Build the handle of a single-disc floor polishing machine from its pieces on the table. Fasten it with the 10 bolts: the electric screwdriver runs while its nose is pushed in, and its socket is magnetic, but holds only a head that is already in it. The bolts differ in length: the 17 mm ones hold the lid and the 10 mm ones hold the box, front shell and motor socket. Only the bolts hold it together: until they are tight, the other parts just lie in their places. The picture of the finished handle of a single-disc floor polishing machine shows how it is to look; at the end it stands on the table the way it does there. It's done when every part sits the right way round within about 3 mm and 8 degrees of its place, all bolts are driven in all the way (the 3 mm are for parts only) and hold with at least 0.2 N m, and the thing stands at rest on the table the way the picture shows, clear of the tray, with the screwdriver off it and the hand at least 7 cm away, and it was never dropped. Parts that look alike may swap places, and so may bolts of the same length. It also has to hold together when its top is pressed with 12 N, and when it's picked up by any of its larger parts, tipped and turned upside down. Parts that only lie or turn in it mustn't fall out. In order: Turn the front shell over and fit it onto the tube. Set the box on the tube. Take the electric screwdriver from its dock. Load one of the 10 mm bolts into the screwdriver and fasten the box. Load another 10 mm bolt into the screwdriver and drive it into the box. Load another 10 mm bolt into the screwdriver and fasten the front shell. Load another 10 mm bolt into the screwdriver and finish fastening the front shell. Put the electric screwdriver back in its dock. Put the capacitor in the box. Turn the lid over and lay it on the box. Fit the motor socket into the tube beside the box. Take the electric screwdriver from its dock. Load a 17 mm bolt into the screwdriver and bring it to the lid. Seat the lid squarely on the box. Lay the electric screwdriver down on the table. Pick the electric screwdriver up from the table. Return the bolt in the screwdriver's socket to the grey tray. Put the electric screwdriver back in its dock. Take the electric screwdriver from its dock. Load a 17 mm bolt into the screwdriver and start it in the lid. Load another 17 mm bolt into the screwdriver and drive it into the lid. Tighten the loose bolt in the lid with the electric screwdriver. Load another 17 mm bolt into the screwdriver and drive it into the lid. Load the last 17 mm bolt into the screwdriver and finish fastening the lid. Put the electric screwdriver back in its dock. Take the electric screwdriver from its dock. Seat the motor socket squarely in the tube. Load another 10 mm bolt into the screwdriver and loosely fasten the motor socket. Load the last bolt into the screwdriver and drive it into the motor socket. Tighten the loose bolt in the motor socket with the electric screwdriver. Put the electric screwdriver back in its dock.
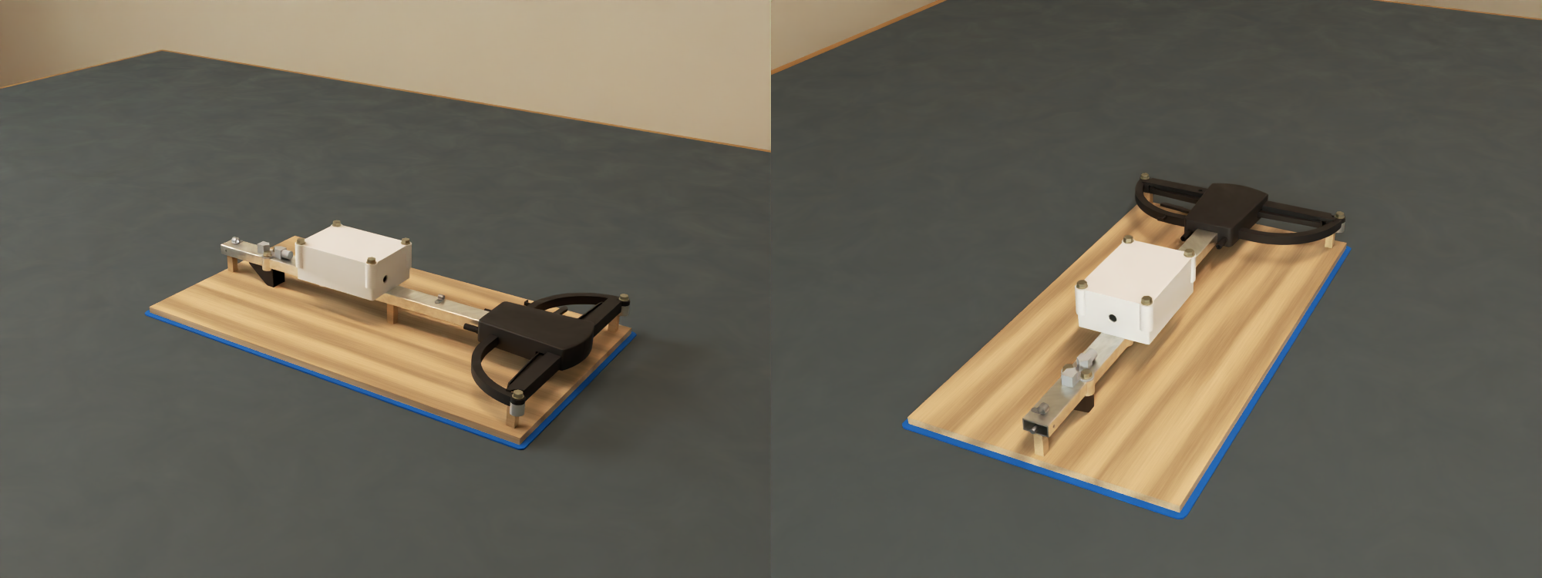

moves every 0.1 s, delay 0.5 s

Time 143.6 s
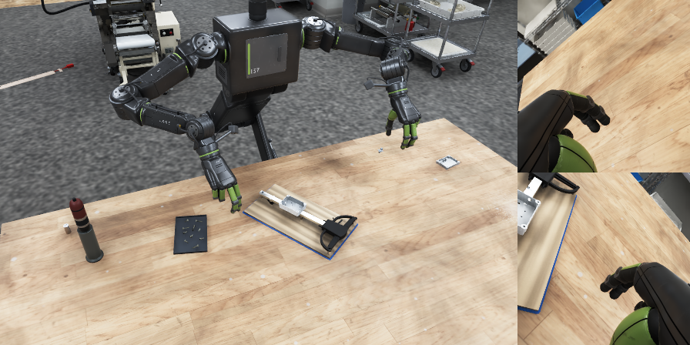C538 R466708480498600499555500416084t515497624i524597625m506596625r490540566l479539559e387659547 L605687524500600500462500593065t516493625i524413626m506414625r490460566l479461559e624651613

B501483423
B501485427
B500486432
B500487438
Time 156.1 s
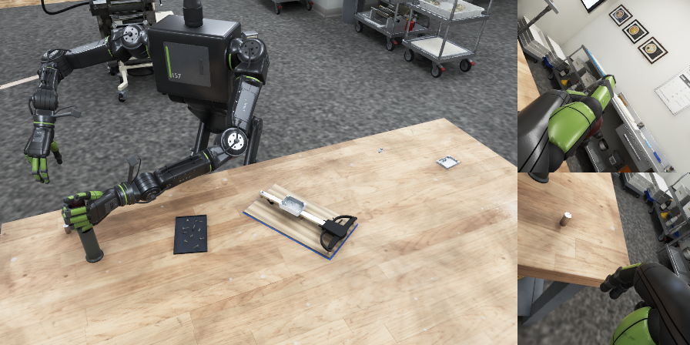C538 R333708513498600501490500401084t515497624i524597625m506596625r490540566l479539559e315659611 L373682447400491498497505600000t564405580i523436595m505442590r487445588l468432590e478685520

L501498502i500504496m500502496l500504498
L501497502i500503496r500502497l501504498
L501495502i500503497m500502497r500502497
L501492502i500502497m500502497
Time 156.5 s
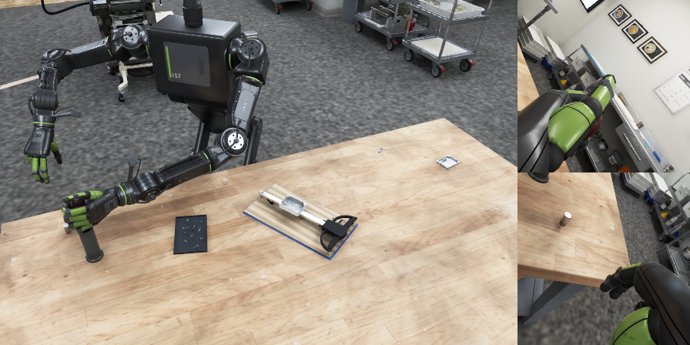C538 R333708513498600501490500401084t515497624i524597625m506596625r490540566l479539559e315659611 L373682447400491498497505600000t564405580i523437593m505444589r488444589l469435588e479685520

L500487502i500502497m500502497r500502497
L500481502t500499500i500502497m500502497
L500475501m500502497
L501471499i500502497m500502497r500502497
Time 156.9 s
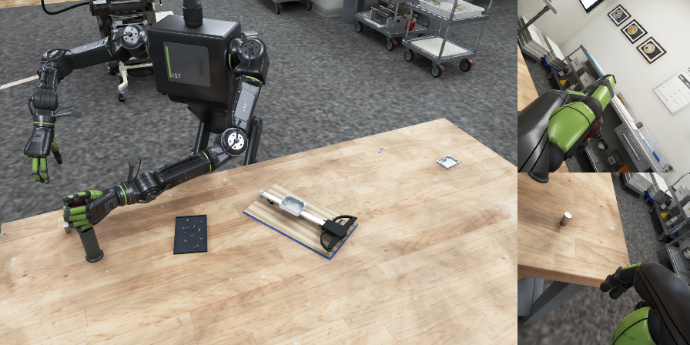C538 R333708513498600501490500401084t515497624i524597625m506596625r490540566l479539559e315659611 L373682447400491498498505600000t564405580i523441590m505446588r488446587l469437586e479685520

L501468499m500502497e484502508
L502467500i499502497m500502497l500501499e488497503
L502464500i499502497m500501497r500501497e491493499
L501464500m500501497r500501497l500501499e494491495
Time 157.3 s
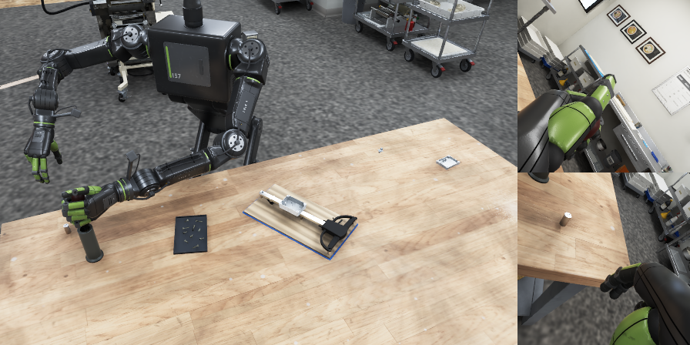C538 R333708514498600501490500401084t515497624i524597625m506596625r490540566l479539559e315659611 L373676448400491498497505600000t566405580i523443588m505448586r488448585l469439585e476689523

L501464500i500502497m500501497r500501497e497489491
L502467500r500501497l500501499e498487491
L502469501i500502497m500501497r500501497e500486491
L502477501m500501497r500501497l500501499
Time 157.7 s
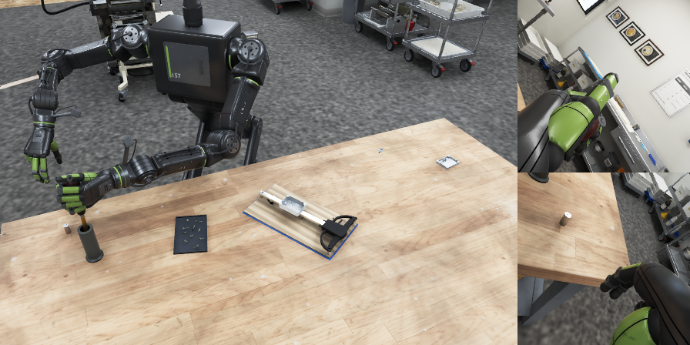C538 R333708513498600501490500401084t515497624i524597625m506596625r490540566l479539559e315659611 L373663448400491497497504600000t567405580i522445587m505450585r488450584l469439585e471688525

L502485501i500502497m500501497r500501497l500501499
L501492501m500501497r500501497e501495496
L501496501i500502497m500501497r500501497l500501499
Lm500501497r500501497
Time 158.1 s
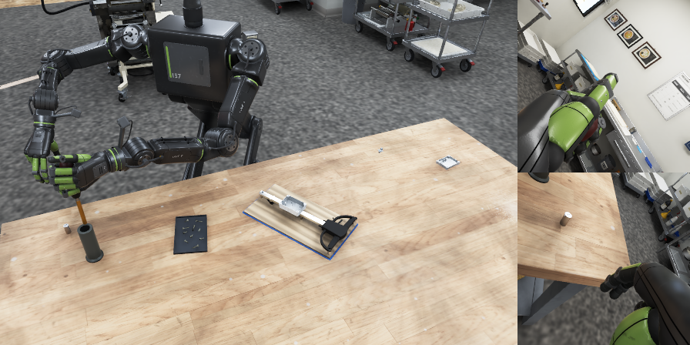C538 R333708513498600500490500401084t515497624i524597625m506596625r490540566l479539559e315659611 L373650447400491497497504600000t567405580i522446586m505451584r488451583l469440584e471683522

Li500502497m500501497r500501497
Lm500501497r500501497l500501499
Lm500501497
Li500502497m500501496r500501497
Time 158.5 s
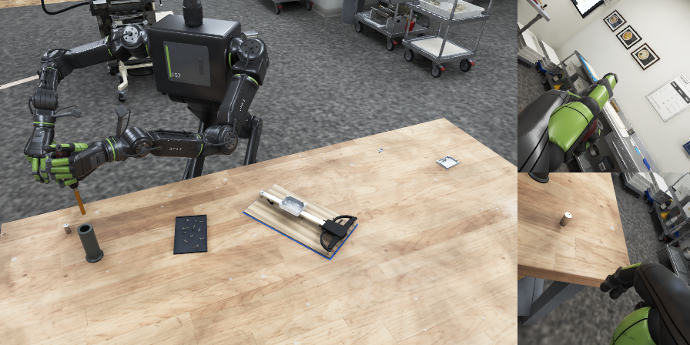C538 R333708513498600501490500401084t515497624i524597625m506596625r490540566l479539559e315659611 L373644447400491497497504600000t567405580i522448585m505453583r488453581l469441583e471682520

Ll501501499
Lm500501496r500501497
Li500502497
Lm500501496r500501497l500501499
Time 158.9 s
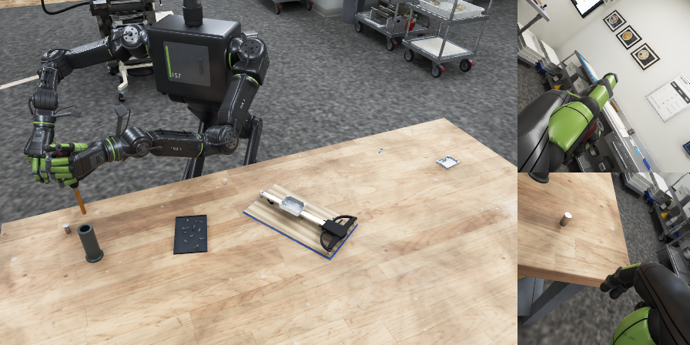C538 R333708513498600501490500401084t515497624i524597625m506596625r490540566l479539559e315659611 L373645447400491497497504600000t567405580i522449585m505454582r488454580l469442582e471682520

hold
Li500502496m500501496r500501497l500501499
Ll500501499
Lr500501497
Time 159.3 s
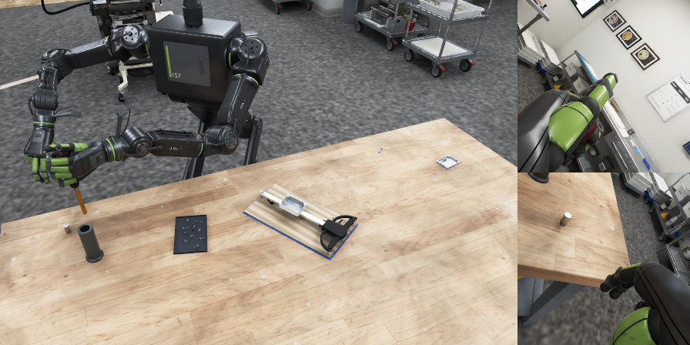C538 R333708513498600501490500401084t515497624i524597625m506596625r490540566l479539559e315659611 L373645447400491497497504600000t567405580i522450584m505455581r488455580l470443581e471682520

Lm500501496l500501499
Lr500501497
Ll500501499
Li500501496r500501497
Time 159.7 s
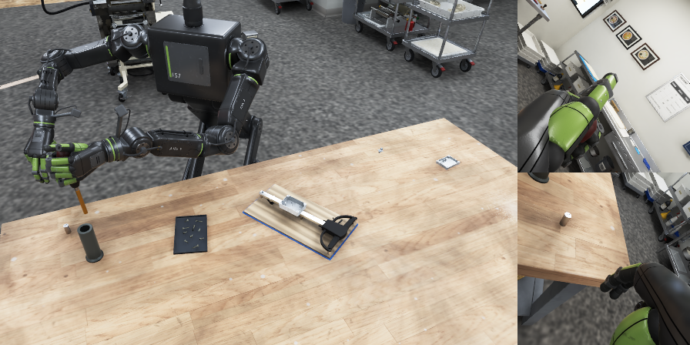C538 R333708513498600501490500401084t515497624i524597625m506596625r490540566l479539559e315659611 L373645447400491497497504600000t567405580i522452584m505456580r488457579l470444580e471682520

Lm500501496l500501499
Lr500501497
Li500501496
Lm500501496r500501497l500501499
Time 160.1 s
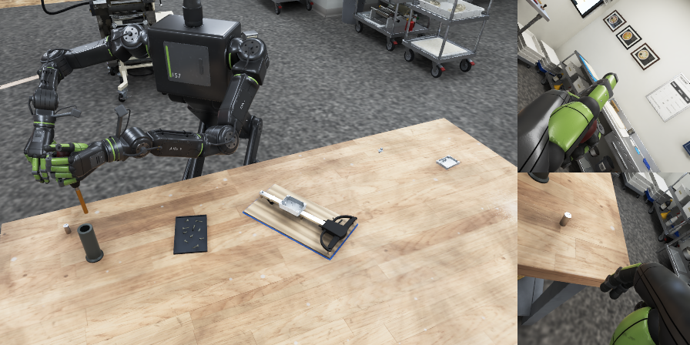C538 R333708513498600501490500401084t515497624i524597625m506596625r490540566l479539559e315659611 L373645447400491497497504600000t567405580i522452583m505457580r488458578l470444580e471682520

Li500501496
Lr500501496
Li500501496m500500496
Ll500501499
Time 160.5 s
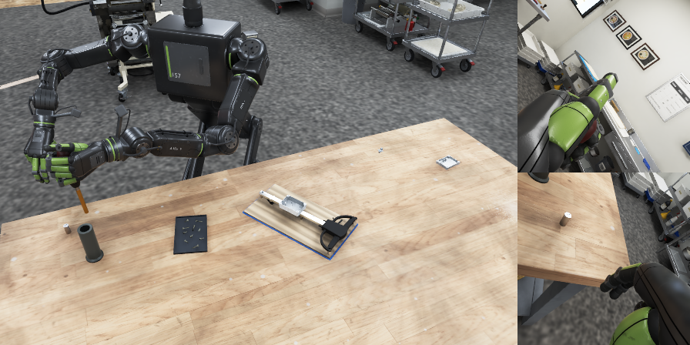C538 R333708513498600501490500401084t515497624i524597625m506596625r490540566l479539559e315659611 L373645447400491497497504600000t567405580i522452583m505458579r488459578l470445580e471682520

Li500501496
Lm501500496
Li500501496r500500496
hold
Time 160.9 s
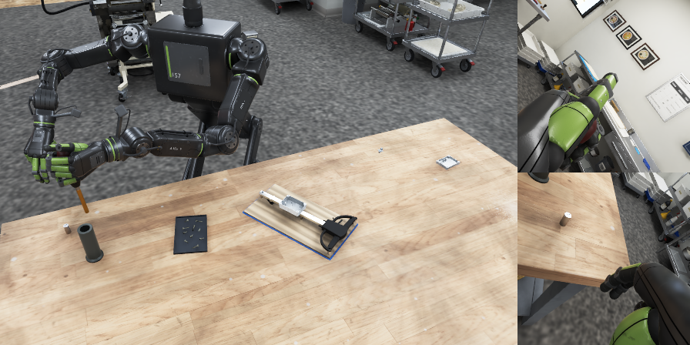C538 R333708513498600501490500401084t515497624i524597625m506596625r490540566l479539559e315659611 L373645447400491497497504600000t567405580i522453583m505459579r488459577l470446579e471682520

Lm500500496l501501499
Li500501496r500500496
hold
Lm500500496l500501499
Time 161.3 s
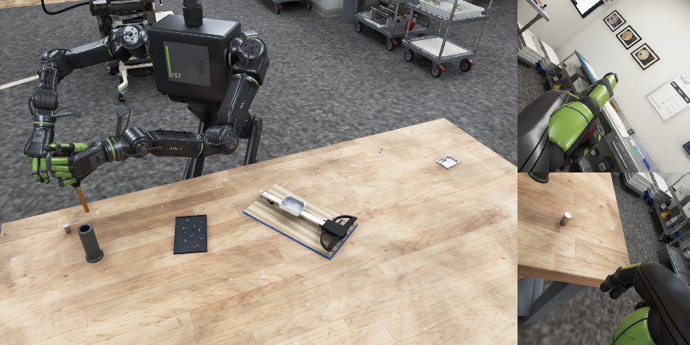C538 R333708513498600501490500401084t515497624i524597625m506596625r490540566l479539559e315659611 L373645447400491497497504600000t567405580i522454582m505459578r488460576l470447579e471682520

Lr500500496
Li500501496m500500496
Ll500501499
Lm500500496r500500496
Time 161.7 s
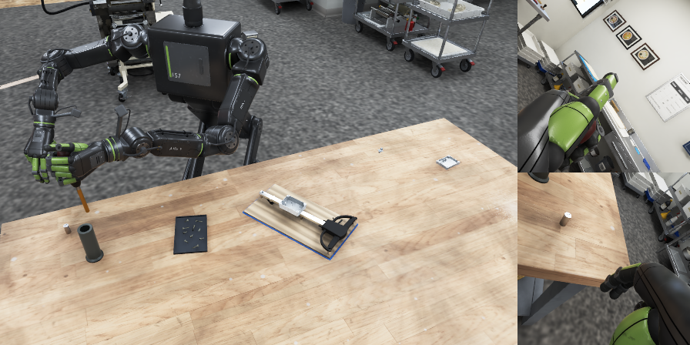C538 R333708513498600501490500401084t515497624i524597625m506596625r490540566l479539559e315659611 L373645447400491497497504600000t567405580i521454582m505460577r488461576l471447579e471682520

hold
Lm500500496l500501499
Li500501496r500500496
Lm500500496
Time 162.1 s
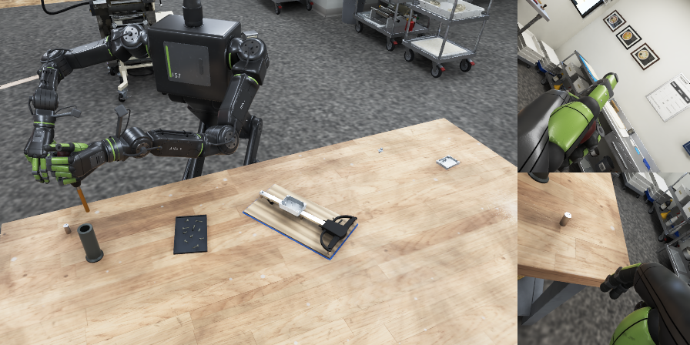C538 R333708513498600501490500401084t515497624i524597625m506596625r490540566l479539559e315659611 L373645447400491497497504600000t567405580i521455581m505460577r488461575l471448578e471682520

B500500506
Lm500500496r500500496l500501499 B499501516
B499503529
B498504541
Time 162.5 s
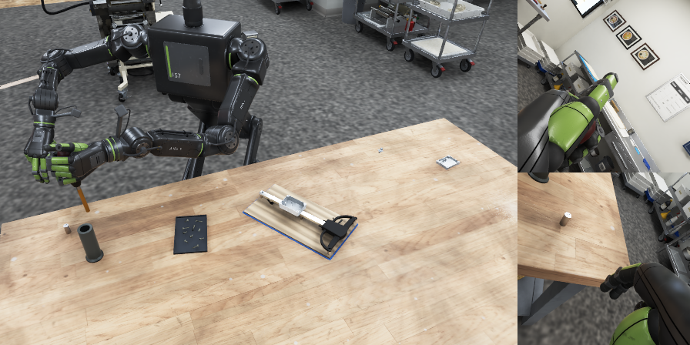C538 R333708513498600501490500401084t515497624i524597625m506596625r490540566l479539559e315659611 L373645447400491497497504600000t567405580i521455581m505461576r488462575l470449578e471682520

Lm500500496r500500496 B498505552
B497506562
Li500501496 B497506569
Lm500500495 B496506574
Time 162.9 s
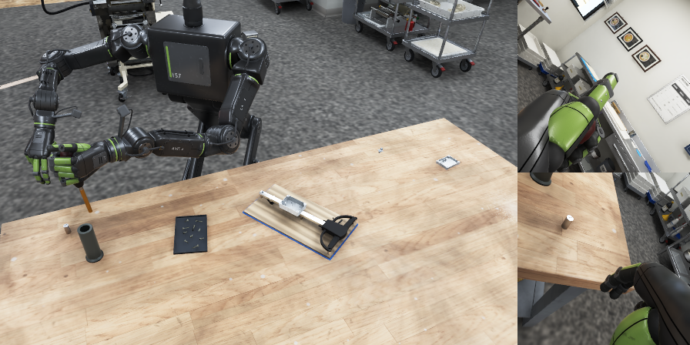C538 R338708509499600500494500400084t515497624i524597625m506596625r490540566l479539559e315659605 L380645445401491493492504600000t567405580i521456581m505461576r488462574l470449578e476682522

Lr500500496 B496507576
B496507577
B496507576
B496507573
